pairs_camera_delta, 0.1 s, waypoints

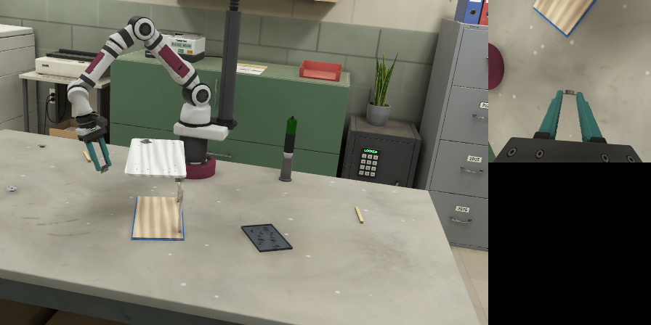R -454 7 1720, 22 91 36, -71 40 -58, 27. Camera 669, 9 -94 -32

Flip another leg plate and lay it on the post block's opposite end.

position x=+20 y=+13 z=-20 rotation rx=-7.2 ry=+5.4 rz=-5.3 grip=-4
